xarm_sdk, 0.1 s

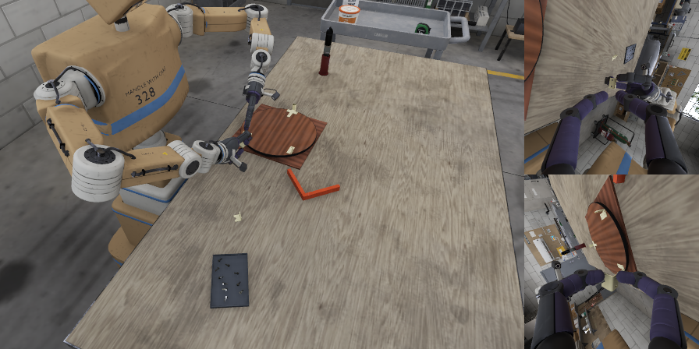R 410 -12 113, 14 86 -49, -40 -41 -82, 15, tips 0 -18 130, 0 14 130. L 392 50 151, 14 -85 -50, 32 -44 84, 10, tips 0 14 146, 0 -13 147. Base. Camera 758 -760 824, -25 65 -71, 93 37 1
right.set_servo_cartesian([410.5, -12.3, 112.8, -121.0, 16.9, -19.0])
right.set_gripper_position(104)
right.move_thumb(0.0, -17.7, 129.8)
right.move_index(0.0, 14.2, 130.4)
left.set_servo_cartesian([392.4, 49.7, 151.4, 120.9, 12.3, 16.7])
left.set_gripper_position(70)
left.move_thumb(0.0, 13.9, 146.1)
left.move_index(0.0, -13.1, 146.7)
base.move(0.0, 0.0, 0.0)

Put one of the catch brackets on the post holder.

right.set_servo_cartesian([411.9, -7.3, 113.7, -119.3, 15.7, -17.5])
right.set_gripper_position(3)
right.move_thumb(0.0, -15.0, 128.7)
right.move_index(0.0, 10.1, 128.6)
left.set_servo_cartesian([390.6, 40.3, 148.3, 118.5, 3.5, 10.9])
left.move_thumb(0.0, 14.1, 146.2)
left.move_index(0.0, -13.6, 147.1)
